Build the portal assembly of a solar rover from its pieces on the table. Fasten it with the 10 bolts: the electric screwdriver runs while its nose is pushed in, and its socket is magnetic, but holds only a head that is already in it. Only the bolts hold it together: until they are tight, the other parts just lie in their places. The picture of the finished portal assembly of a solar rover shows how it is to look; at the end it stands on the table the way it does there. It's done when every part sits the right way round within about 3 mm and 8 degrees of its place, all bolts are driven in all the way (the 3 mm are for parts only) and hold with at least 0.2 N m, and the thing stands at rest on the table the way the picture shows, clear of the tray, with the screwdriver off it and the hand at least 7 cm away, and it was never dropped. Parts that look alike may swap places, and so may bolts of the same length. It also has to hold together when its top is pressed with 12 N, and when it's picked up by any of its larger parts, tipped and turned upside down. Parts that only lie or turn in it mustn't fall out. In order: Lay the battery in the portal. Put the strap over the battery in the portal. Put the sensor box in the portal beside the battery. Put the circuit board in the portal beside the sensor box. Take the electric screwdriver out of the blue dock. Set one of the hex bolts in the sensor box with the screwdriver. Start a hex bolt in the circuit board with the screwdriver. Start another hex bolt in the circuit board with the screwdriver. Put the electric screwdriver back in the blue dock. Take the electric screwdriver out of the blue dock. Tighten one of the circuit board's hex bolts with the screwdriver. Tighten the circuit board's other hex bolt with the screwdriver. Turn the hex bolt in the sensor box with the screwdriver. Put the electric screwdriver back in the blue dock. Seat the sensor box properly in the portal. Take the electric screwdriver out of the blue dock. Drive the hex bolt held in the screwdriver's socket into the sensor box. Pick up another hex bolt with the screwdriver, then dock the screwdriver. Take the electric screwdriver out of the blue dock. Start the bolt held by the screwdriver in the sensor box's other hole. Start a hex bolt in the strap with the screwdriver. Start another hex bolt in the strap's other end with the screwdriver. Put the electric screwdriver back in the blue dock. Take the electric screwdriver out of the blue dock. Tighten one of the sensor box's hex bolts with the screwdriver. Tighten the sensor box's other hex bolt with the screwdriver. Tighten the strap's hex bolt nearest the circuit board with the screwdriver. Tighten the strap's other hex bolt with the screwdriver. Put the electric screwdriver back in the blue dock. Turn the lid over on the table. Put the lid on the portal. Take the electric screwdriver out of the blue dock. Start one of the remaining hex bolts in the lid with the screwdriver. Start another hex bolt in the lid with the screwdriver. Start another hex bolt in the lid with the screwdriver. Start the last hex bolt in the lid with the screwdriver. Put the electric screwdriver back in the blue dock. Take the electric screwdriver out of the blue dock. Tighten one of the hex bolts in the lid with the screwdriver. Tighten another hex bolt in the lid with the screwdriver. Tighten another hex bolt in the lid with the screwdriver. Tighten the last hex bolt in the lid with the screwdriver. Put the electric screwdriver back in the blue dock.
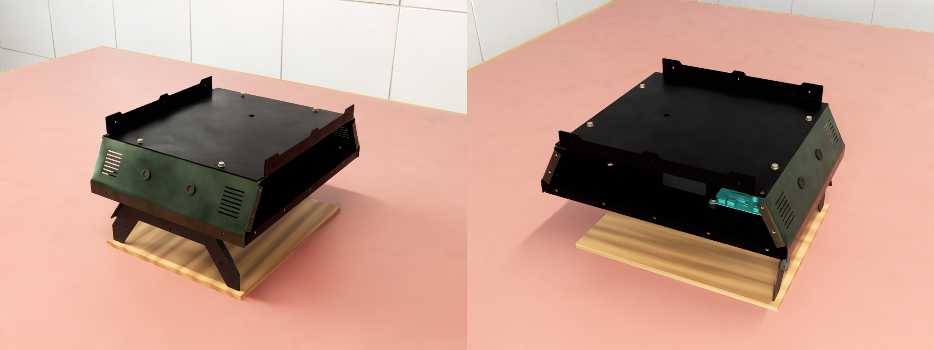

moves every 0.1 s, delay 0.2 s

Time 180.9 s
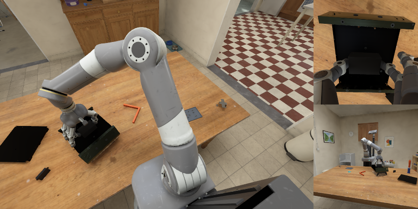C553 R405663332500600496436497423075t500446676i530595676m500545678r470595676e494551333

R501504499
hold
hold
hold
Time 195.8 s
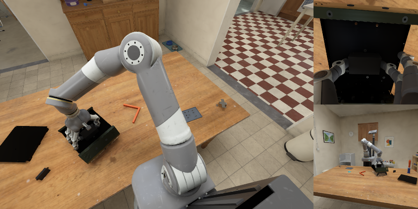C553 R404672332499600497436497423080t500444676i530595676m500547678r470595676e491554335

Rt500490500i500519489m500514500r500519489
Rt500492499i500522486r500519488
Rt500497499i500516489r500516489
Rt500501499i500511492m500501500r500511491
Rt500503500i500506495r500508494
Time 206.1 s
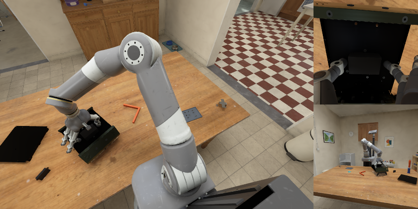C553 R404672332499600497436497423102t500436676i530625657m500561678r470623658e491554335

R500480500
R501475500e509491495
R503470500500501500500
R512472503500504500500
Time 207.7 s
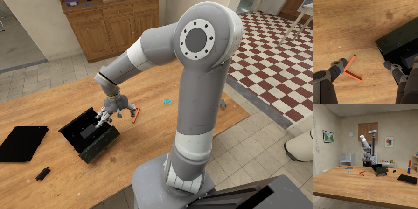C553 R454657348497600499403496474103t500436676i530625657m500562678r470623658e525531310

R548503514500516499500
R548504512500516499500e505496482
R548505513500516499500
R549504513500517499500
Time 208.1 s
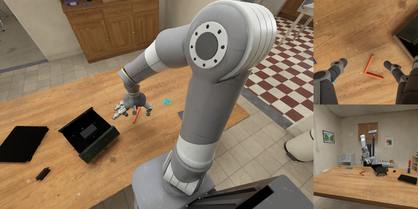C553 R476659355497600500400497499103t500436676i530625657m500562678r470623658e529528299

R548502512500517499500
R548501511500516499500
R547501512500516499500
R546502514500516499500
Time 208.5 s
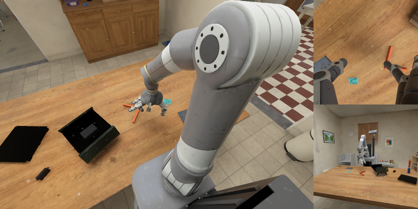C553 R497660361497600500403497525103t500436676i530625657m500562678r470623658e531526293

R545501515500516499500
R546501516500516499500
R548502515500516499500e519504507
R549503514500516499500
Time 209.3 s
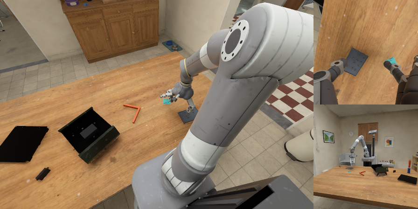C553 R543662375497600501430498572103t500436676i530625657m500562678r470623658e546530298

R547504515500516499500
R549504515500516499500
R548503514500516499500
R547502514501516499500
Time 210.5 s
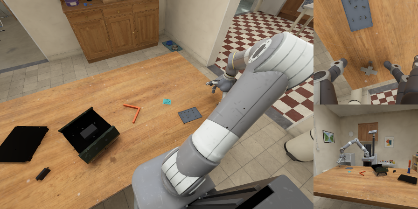C553 R606666392499600500497499600103t500436676i530625657m500562678r470623658e572546312

R534506511501512499500e517519510
R525510507500509499500
R514517503500505500500
R505521501
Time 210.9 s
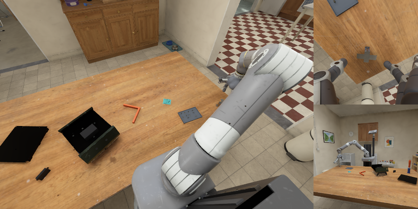C553 R623668398499600501518500598103t500436676i530625657m500562678r470623658e579555319

R501518500501500499500
R499511500
R498505500
hold
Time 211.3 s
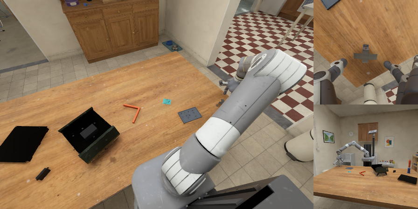C553 R625677398500600501521499598103t500436676i530625657m500562678r470623658e583560322

R500500500
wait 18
R500501500
R499507500
R498513500
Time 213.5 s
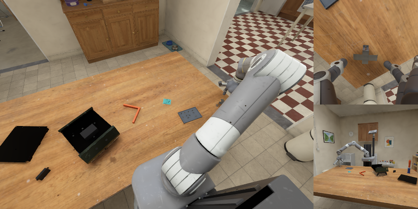C553 R625677398500600501521499598103t500436676i530625657m500562678r470623658e583561322

R498516500
R498516500
R499514500
R500511500
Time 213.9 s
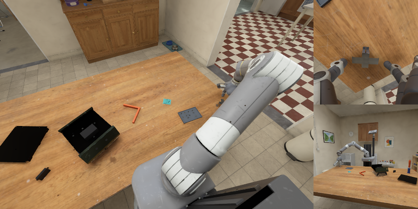C553 R625683398500600501521499598103t500436676i530625657m500562678r470623658e584563323

hold
R500501500
hold
hold
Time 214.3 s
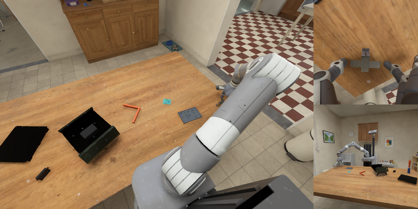C553 R625687398500600501521499598103t500436676i530625657m500562678r470623658e585565324

hold
Rt500507500m500493500
Rt500512500m500488500
Rm500488500
Rt500507500m500489500
Rt500504500m500495500
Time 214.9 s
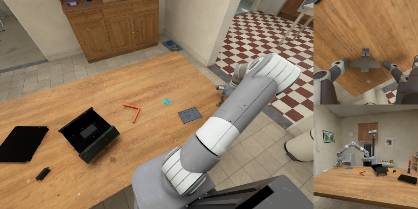C553 R625687398500600501521499598091t500441676i530625657m500556678r470623658e585565324

Rt500495500r500501499
Rt500499500i500496503m500491499r500499501
Rt500505500i500493506m500484498r500495504
Rt500509500i500493506m500485498r500491507
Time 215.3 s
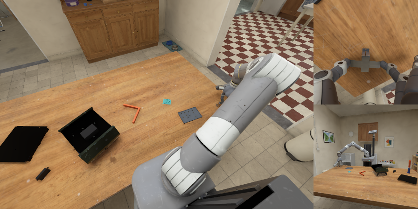C553 R625687399500600501521499598081t500445676i530625657m500550678r470623658e585565324

Rt500515499i500492506m500483498r500492506
Ri500492506r500492506
Ri500492506m500483497r500492505
Ri500492505m500482497r500492505
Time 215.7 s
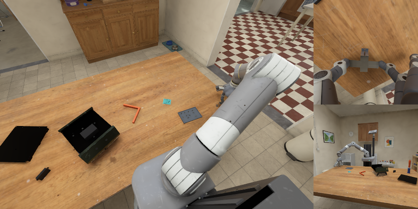C553 R625687398500600501521499598078t500444676i530617664m500545678r470615665e585565324

Ri500492505r500492505
Ri500493504r500492505
Ri500493504r500493504
R500496500r500496502
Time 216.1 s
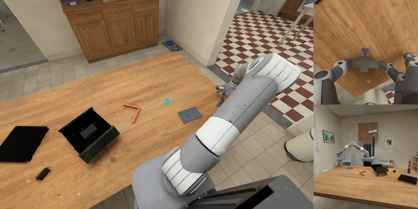C553 R625687398500600501521499598078t500445676i530606671m500546678r470606671e585565324

R499491499i500496502
R499484499i500497501r500498500
R500480500i500497501r500498501
R500482500i500497501r500497501
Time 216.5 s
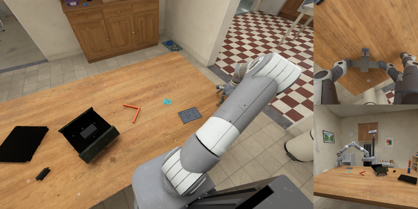C553 R624684398500600501521499598078t500445676i530599675m500546678r470599675e584562323

R499486500i500497501r500497501
R499492500
hold
Rt500512499m500481497
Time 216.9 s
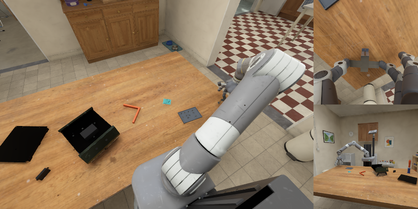C553 R624678398500600501521499598078t500445676i530596676m500546678r470595676e582560322

Rt500511499
hold
Rt500512499
hold
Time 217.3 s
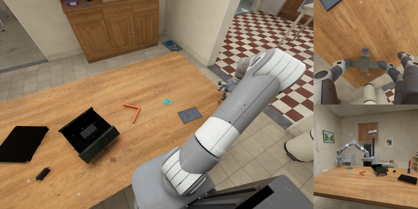C553 R624677398500600501521499598078t500445676i530594676m500546678r470594676e582560322

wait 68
R494498498500498500500
R487495495500496500500
R476490491500492500500
R467488488500488500500e488479484
R461485487500486500500
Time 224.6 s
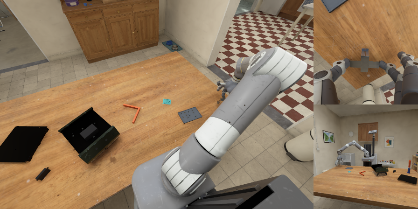C553 R621676397500600501518499598078t500445676i530594676m500546678r470594676e581558321

R458484486500485500500
R454484486500484501500
R453485486499484501500
R453487485499484501500
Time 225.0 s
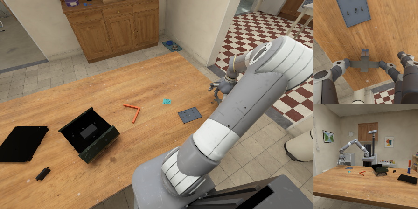C553 R605670392500600502497498600078t500445676i530594676m500546678r470594676e573547313

R452489484499484501500
R452490485499484501500e479484484
R451490486500483500500
R451491487500483501500
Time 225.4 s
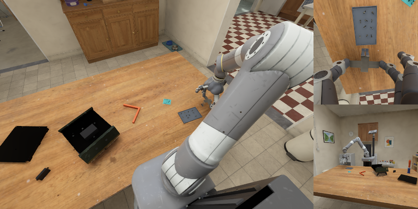C553 R583664385499600501472498596078t500445676i530594676m500546678r470594676e562538306

R451491488499484501500
R451492489499484501500
R450493490499483501500
R451493488500483501500
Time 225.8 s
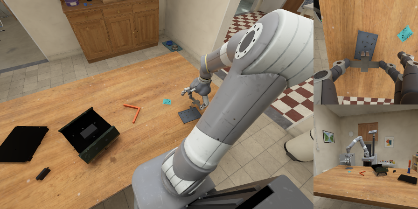C553 R561660379499600501448499586078t500445676i530594676m500546678r470594676e551531300

R452494486500483501500
R453494485499483501500
R453494484499484501500
R452493484500484501500
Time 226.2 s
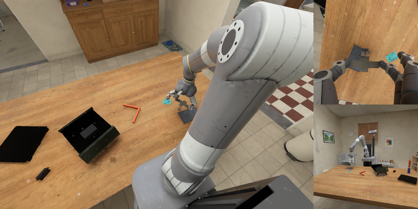C553 R539657374499600501427498569077t500445676i530594676m500546678r470594676e540528294

R451492484500483501500
R451492486499483501500
R452492487499484501500
R452492488500484501500
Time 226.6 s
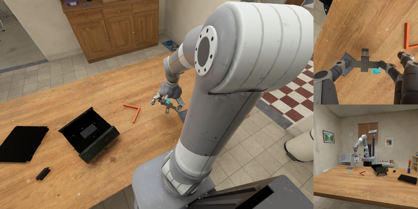C553 R515654365499600500411499545077t500446676i530594676m500546678r470594676e526525286

R452492488500483501500
R452494488499483501500
R451496487499483501500
R451497485500483501500
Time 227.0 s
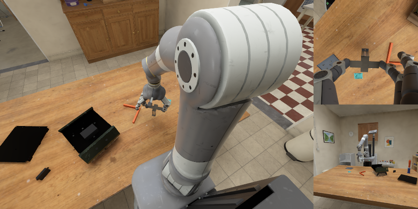C553 R496651360499600500403499523077t500446676i530594676m500546678r470594676e522525283

R450496484500483501500e508502514
R452496485500483501500
R454497487499484501500
R452498486499484501500
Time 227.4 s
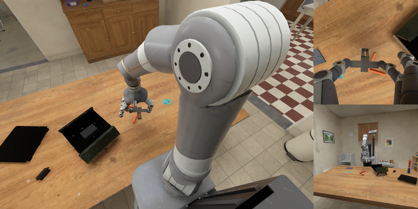C553 R473649353499600499400499496077t500446676i530594676m500546678r470594676e523525287

R453498486499483501500
R453498486500483501500
R452499486500483501500
R452501486500483501500
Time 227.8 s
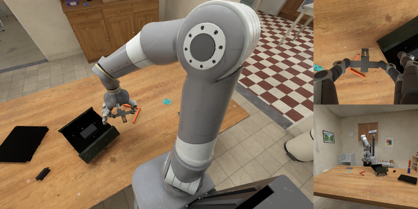C553 R452647347499600498404498471077t500446676i530594676m500546678r470594676e525528302

R452503487500483501500
R452504488500483501500
R452504487500484501500
R453504487500484501500
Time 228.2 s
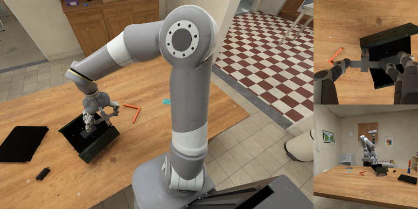C553 R431648340499600497415498447077t500446676i530594676m500546678r470594676e517535317

R453505487500484501500e467522521
R465511490500488501500
R480518493500493501500
R492519497
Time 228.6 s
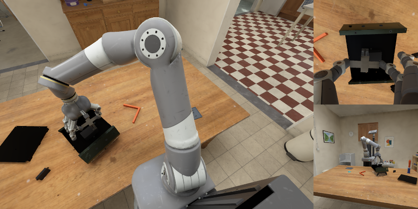C553 R410650335500600497431498427077t500446676i530594676m500546678r470594676e501544328

R499516499
R501510499
hold
R500500500
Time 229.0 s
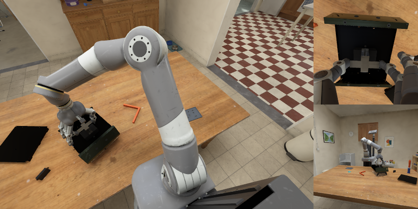C553 R404658333500600497436497423077t500446676i530594676m500546678r470594676e495549332

hold
hold
hold
hold
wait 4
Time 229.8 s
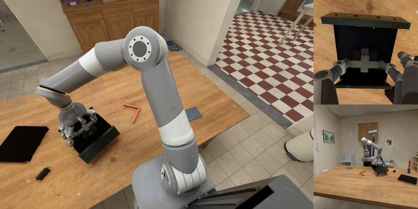C553 R404659332499600497436497423077t500446676i530594676m500546678r470594676e495549332

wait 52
R500502501500500501500
R501504501501499502500
R502504500
R501504500499500501500
R500506500498500502500
R501508501498500502500
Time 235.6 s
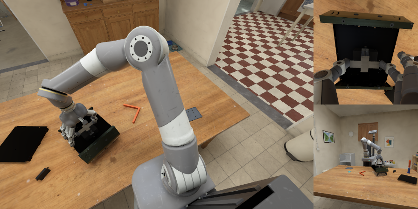C553 R404660332498600498437497423077t500446676i530594676m500546678r470594676e496549332

R502508500498500502500
R501509500498500502500
R501509500
R501508500499500501500
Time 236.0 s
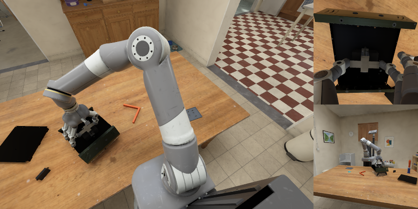C553 R405663333495600495437493423077t500446676i530594676m500546678r470594676e497551334

R500505499
R499503499
R498501498502500499500
R499500498503500497500
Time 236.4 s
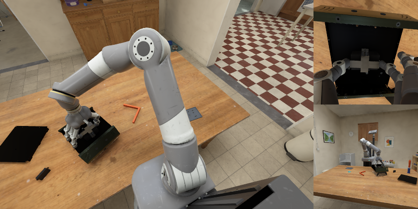C553 R405667332493600493437490423077t500446676i530594676m500546678r470594676e497552336

R500501499503500497500
R500502500503500498500
R500502499
R500502499
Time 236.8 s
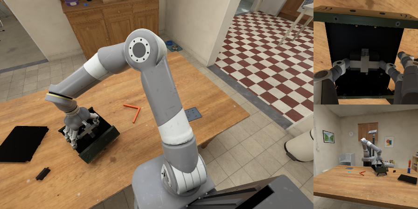C553 R404667332497600496437495423077t500446676i530594676m500546678r470594676e495552335

R500503501
R500504501
hold
hold
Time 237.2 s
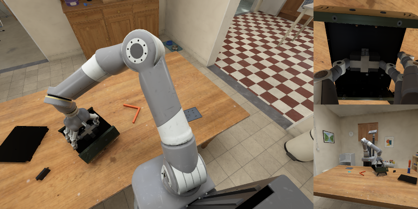C553 R404669332497600498437497423077t500446676i530594676m500546678r470594676e493552334

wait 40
Rt500511499m500484498
Rt500504500m500493499
Rt500499500m500501500
Rt500498500m500502500
R500501500t500497500m500503500
Rt500496501m500503500
Rm500503500
Rt500495500i500509496m500506500r500509496
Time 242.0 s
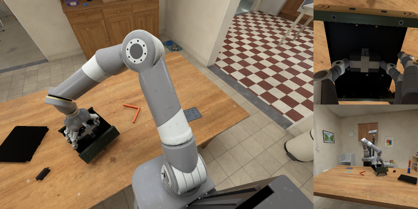C553 R404669332497600498437497423082t500443676i530594676m500549678r470594676e493552334

Rt500494500i500517491m500512500r500517491
Rt500494499i500517490m500510500r500517490
Ri500516489r500516489
Rt500500499i500514490r500514490
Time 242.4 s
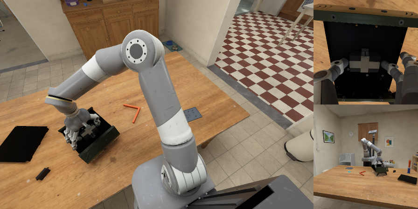C553 R404669332497600498437497423094t500438677i530603672m500556678r470603672e493553334

Ri500511492r500510492
Rt500502500i500506495r500506495
hold
hold
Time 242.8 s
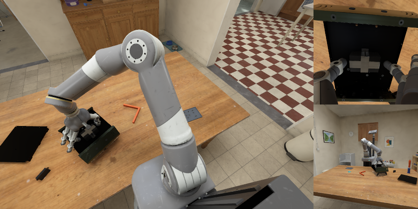C553 R404669332497600498437497423103t500435676i530622659m500562678r470623659e493553334

Ri500503497r500504496
Rr500504496
hold
Rr500503497
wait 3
Rr500503497
hold
hold
Rr500503497
hold
Rr500503497
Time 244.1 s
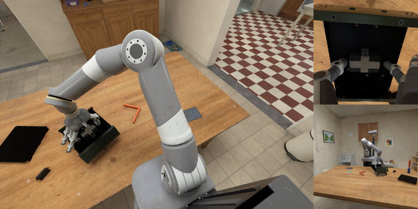C553 R404669332497600498437497423102t500436676i530622659m500562678r470619662e493553334

Rr500503497
Rr500503497
Rr500503497
Rr500504496
hold
Rr500506495
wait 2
Rr500505496
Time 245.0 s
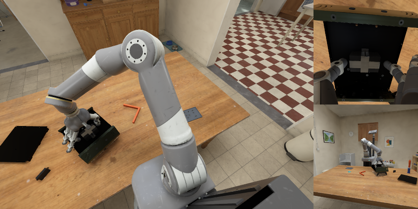C553 R404669332497600498437497423102t500436676i530622659m500562678r470616664e493553334

Rr500505496
Rr500505496
Rr500504496
hold
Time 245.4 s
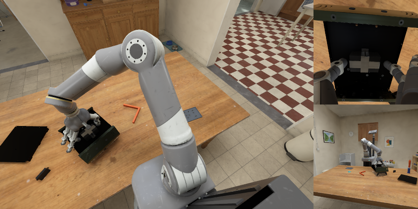C553 R404669332497600498437497423102t500436676i530622659m500562678r470621660e493553334

hold
hold
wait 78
R500498500
R500492500
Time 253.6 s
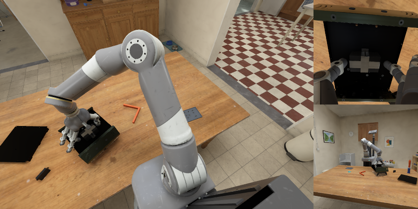C553 R404669332497600498437497423102t500436676i530622659m500562678r470624657e493553334

R501485500
R501479500
R499477498t500505500i500502498m500495500
R493477491501499501500e503492492
